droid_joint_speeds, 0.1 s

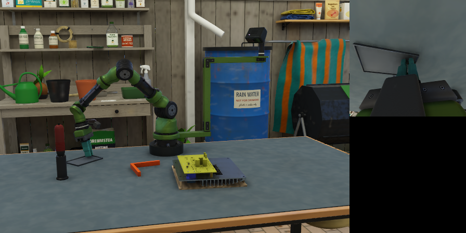R joints 54 45 -48 106 22 72 -29, 12 -377 21, 8 19 -98, -92 40 0, 8. Camera 1863 -316 510, -97 19 -17, 19 98 -1

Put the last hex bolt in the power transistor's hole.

[-0.02, -0.04, 0.12, -0.01, -0.19, -0.11, -0.43, 1.00]
